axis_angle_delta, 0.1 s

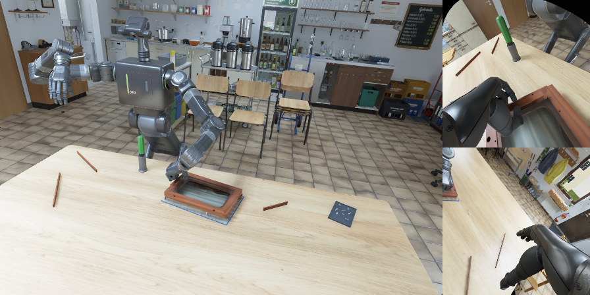R 400 -173 388, 0 0 -100, 91 42 0, 96, tips 15 -12 123, 21 106 124, 4 106 125, -13 107 122, -28 104 102. L 403 362 66, -26 7 -96, 18 98 2, 4, tips 17 -34 106, 18 -60 108, 6 -45 63, -10 -42 56, -22 -42 51. Base. Camera 1384 745 779, -87 -17 -45, -23 97 7

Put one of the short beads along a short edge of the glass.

right position: 0.0 0.0 0.0; rotation: 0.99 0.13 -0.04 0.1
left position: -0.2 0.5 -1.1; rotation: 0.60 0.37 -0.71 0.6; gripper: 0.0; thumb: 0.1 -0.6 -0.3; index: 0.2 0.7 -0.4; middle: 0.0 0.0 0.0; ring: 0.0 0.0 0.0; little: 0.0 0.0 0.0
base: 0.0 0.0 0.0
